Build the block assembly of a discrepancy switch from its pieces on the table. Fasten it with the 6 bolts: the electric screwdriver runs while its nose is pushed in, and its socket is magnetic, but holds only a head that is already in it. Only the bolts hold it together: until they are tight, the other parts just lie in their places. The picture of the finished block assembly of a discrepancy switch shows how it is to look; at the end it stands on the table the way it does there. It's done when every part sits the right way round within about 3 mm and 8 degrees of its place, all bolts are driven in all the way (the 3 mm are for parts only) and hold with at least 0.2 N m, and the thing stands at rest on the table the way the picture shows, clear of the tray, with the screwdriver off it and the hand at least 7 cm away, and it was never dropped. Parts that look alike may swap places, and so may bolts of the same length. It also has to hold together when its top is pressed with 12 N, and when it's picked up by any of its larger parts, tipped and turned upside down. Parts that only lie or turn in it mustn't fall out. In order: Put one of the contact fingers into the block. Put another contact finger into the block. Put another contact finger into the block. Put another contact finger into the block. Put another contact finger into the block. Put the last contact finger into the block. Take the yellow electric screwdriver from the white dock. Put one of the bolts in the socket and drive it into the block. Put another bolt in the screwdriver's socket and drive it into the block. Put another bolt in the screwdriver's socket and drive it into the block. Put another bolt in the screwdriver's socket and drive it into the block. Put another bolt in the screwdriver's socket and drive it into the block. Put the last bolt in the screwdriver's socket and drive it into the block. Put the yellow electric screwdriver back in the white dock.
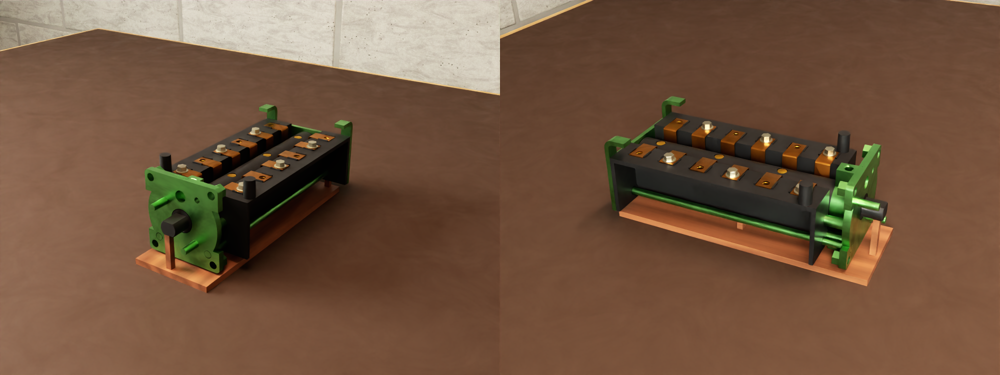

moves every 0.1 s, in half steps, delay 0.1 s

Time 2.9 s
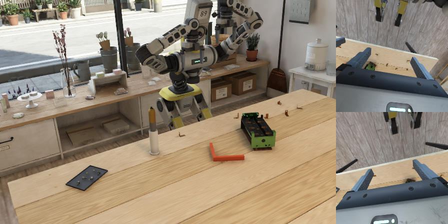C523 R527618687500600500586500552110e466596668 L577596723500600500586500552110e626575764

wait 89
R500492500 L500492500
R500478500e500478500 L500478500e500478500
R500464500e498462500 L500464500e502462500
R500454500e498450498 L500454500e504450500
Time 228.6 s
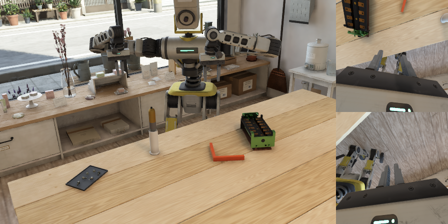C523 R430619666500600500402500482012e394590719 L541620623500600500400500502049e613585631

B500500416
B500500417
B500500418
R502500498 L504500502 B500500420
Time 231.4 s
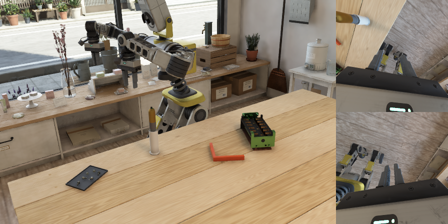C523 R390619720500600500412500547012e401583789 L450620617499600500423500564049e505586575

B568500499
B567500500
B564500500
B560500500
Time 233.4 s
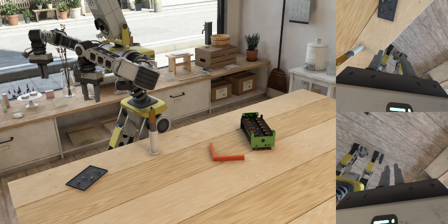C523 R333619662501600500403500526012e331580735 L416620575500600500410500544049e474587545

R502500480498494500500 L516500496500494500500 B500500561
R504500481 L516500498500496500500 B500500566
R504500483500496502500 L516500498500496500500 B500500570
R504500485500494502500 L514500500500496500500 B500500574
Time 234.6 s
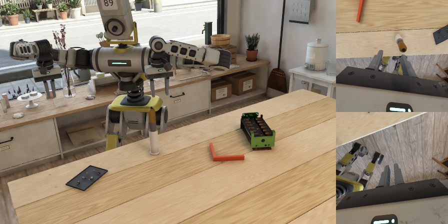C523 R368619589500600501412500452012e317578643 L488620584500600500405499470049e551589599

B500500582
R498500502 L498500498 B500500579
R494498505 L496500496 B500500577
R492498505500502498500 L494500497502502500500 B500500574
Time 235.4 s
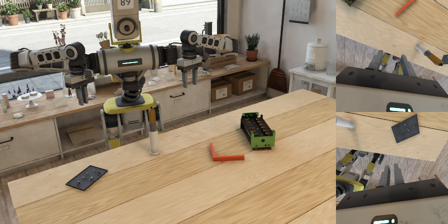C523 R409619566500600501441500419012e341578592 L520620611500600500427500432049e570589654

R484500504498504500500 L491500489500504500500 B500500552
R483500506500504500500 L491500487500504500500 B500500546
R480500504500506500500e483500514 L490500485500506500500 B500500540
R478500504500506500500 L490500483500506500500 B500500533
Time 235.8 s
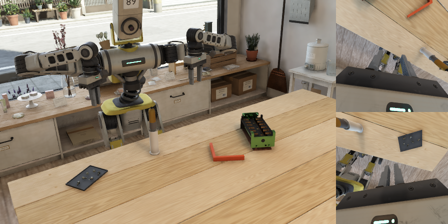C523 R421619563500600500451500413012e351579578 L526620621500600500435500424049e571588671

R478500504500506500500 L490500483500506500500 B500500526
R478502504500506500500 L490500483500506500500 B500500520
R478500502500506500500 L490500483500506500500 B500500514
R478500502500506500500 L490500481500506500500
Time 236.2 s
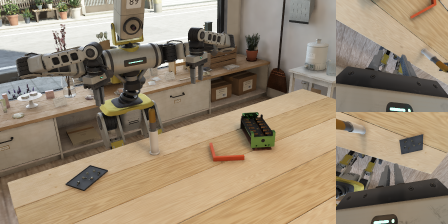C523 R425619562500600500454500411012e355580574 L527620624500600500437500422049e570588678

R476500505502506500500 L490500481500506498500 B506500501
R480500504 L492500485 B519500500
R490502499500502500500 L497500488500502500500 B531500500
R498502496 L501502492500502502500 B534500500
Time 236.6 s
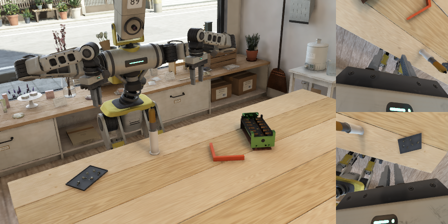C523 R423619559501600500451500413012e354582572 L528620617501600500435500424049e570587671

B525500500
R496498502500502500500 L498498502
hold
R498498504500500500500
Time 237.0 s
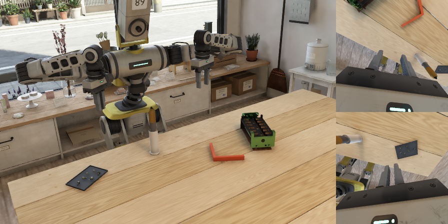C523 R427619550500600500450500413012e358583564 L532620608500600500435500424049e576587661

hold
hold
hold
hold
hold
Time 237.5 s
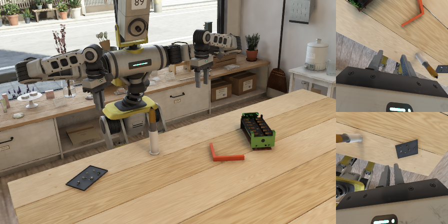C523 R427619551500600500450500413012e358583564 L532620609500600500435500424049e575587662

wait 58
R491516491 L483500492500498500500e497488486
R482536480 L464500482500496500500e491474469
R472560467 L440496466500492500500
R467576459500498500500 L425490458500488500500
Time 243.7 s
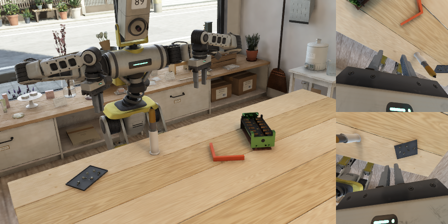C523 R425623549500600500450500413012e357584565 L528620607500600500436500424049e574584659

R463586456 L416490453500484500500
R461586454500498500500 L413490455500482500500e453466417
R459580458 L411490455500482500500
R460570464498498500500 L411490453500480500500
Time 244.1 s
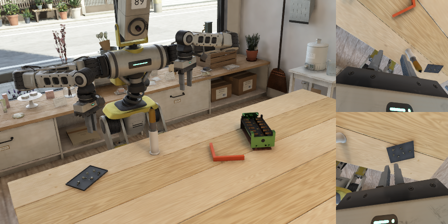C523 R417641540500600501452501413012e352592568 L511618597500600500445500417049e566578641

R471554473 L410492451498480502500
R482536480 L411494453498478502500
R493518489 L411502455498476500500
R498506496 L411514457500476500500
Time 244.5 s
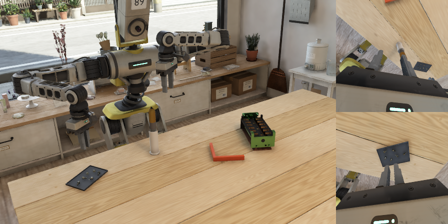C523 R411653533500600500452500412012e349595571 L491616587500600500458500409049e552572624

L426530466500478500500
L449544475498482500500
L474544487498488502500
L491534493
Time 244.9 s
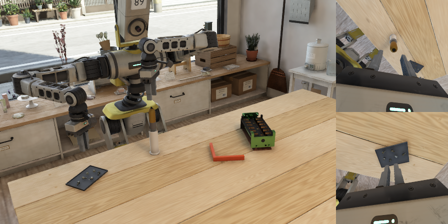C523 R410654533500600500452500412012e349595571 L475622580501600500474500403049e538572614

L498518498
L500506500
hold
hold
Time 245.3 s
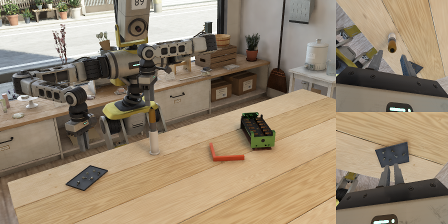C523 R410654533500600500452500412012e349595571 L474627579500600500476500403049e538574613

hold
hold
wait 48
L500502500500498500497
L500516500500498500507
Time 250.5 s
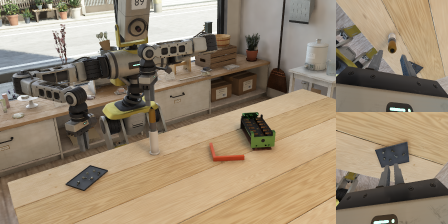C523 R411654533500600500452500412012e349595571 L474627579500600500476500403048e538574613

L502536502
L504554500
L504564498
L502566498
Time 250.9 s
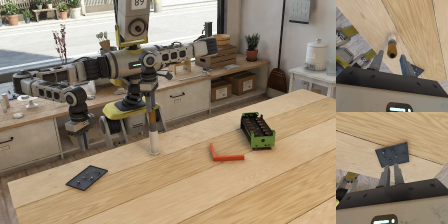C523 R411654533500600500452500412012e349595571 L474634579500600500477500403046e539577612

L502562498
L502548498
L500534498
L498518500
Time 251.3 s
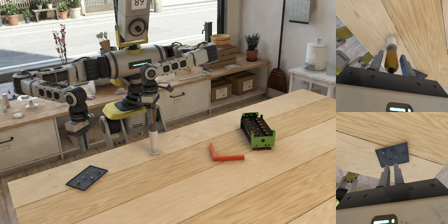C523 R411654533500600500452500412012e349595571 L475648578500600500477500403046e539584610

hold
L500500500
L500500500500502500460
L500500500500500500460
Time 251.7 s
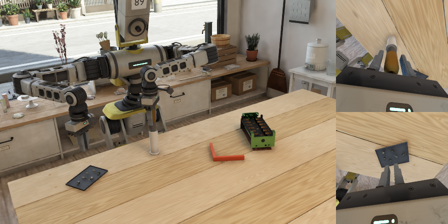C523 R411654533500600500452500412012e349595571 L474649578500600500477500403046e539585610

L500500500500500500460
R500500500 L500500498500500500490
L500500498500500500490
L500500498498500500490
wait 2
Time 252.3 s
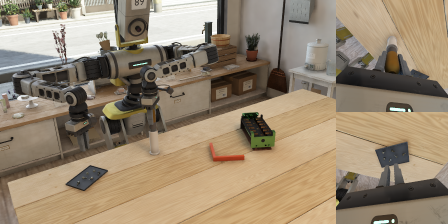C523 R411654533500600500452500412012e349595571 L475649579500600500476500403030e539585610

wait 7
L500494498
L500478496
L500458498
L500440500
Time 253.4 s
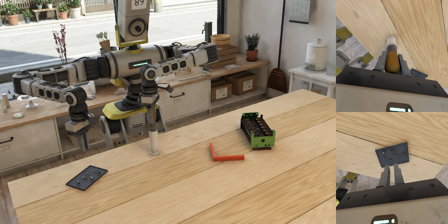C523 R411654533500600500452500412012e349595571 L474646578500600500476500403030e539584610

L500430500
L498428500
L496432500
L496436500
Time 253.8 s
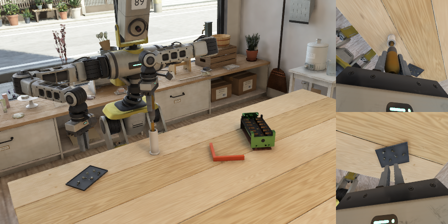C523 R411654533500600500452500412012e349595571 L474632578500600500476499403030e538577612

L498444500
L500460500
L500474500
hold
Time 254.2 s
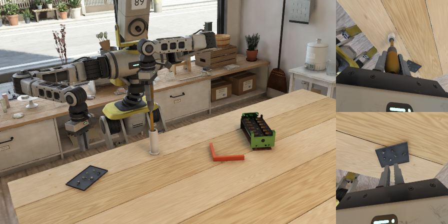C523 R411654533500600500452500412012e349595571 L474621578500600500476500403030e537572613

L500496500
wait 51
R500502502 L500494500
R501512508500506500500 L500478502
R502522518500514500503 L505460506
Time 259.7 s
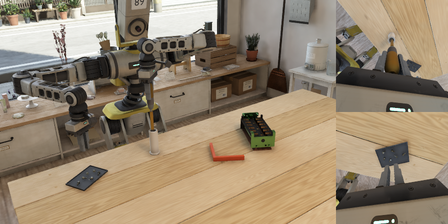C523 R411654533500600500452500412012e349595571 L474620578500600500476500403030e537571613

R503532526502524500500 L526450517500498500500
R503538530502532502496 L551452527500496500500
R506540534502538502500 L574470534500496500500
R506540534502542502500 L589492539502496500500
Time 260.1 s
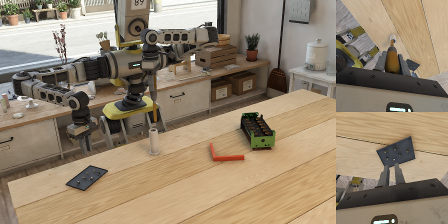C523 R411660538499600501438501421014e348597571 L480611581500600499478499403030e541567618

R503540532502542502500 L591506543502496500500
R503538528500538502500 L587512545500496500500
R498538520500530502500 L581514546500496498500
R498540514500520500500 L579514546502496498500
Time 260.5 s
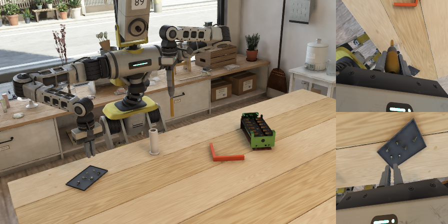C523 R412668544499600503419500441009e348598572 L496611589499600500480500402030e557570631

R499536506500510500500 L583516541
R500528502 L587516541500498500500
R500514500 L589516541500498500500
L583514541500498500500
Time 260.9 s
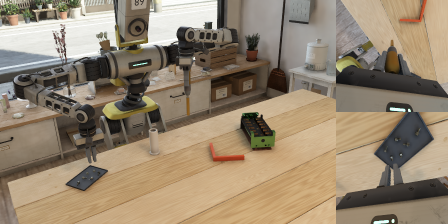C523 R412677547498600503412500452009e349599571 L517615600500600500483500401030e569576648

R500500500 L570512535502498500500
L557508528
L542504518500498498500
L528502513
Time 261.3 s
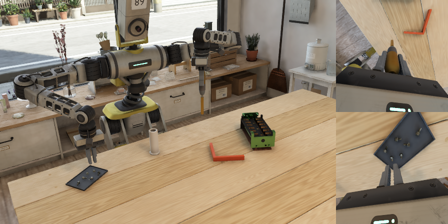C523 R412677547498600503412500452009e349600571 L533618607500600500484500401030e575583663

L513500507
hold
hold
hold
hold
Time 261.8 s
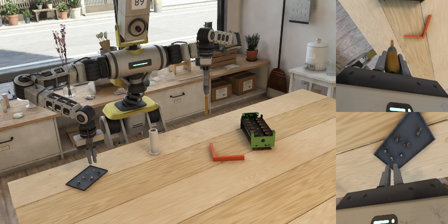C523 R412677547498600503413500452009e349600571 L537618609500600500485500401030e575584667

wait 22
R498506500e502494498
R496524498500502500500
R496538498
R498538500500502500500
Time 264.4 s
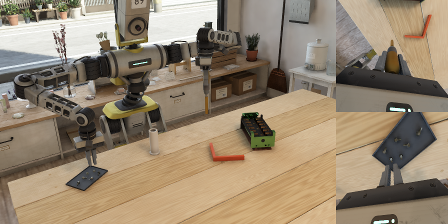C523 R411681547498600503412500452009e350599570 L537618609500600500485500401030e575583667

R500528500
R500520500
R500514500
hold
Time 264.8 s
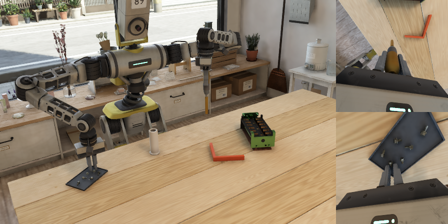C523 R411686546498600503412500453009e351600569 L537618609500600500485500401030e575583667

hold
R500504500502500500491
hold
hold
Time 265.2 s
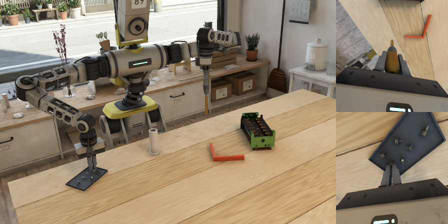C523 R411686546498600503412500453004e351600568 L537618609500600500485500401030e575583667

hold
hold
hold
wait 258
R500500502 L500498500500496500500
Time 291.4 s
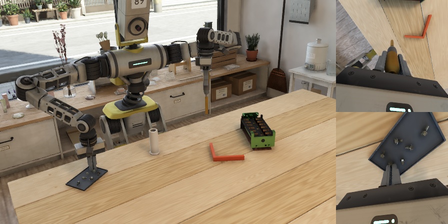C523 R411686546498600503412500453004e351600568 L537618609500600500485500401030e575583667

R498482502 L500498500500486500500
R500460502502498498500 L500496500500472500500
R510438503506490495500 L502494500500458500500
R523424510509480493500 L502496498500450500500
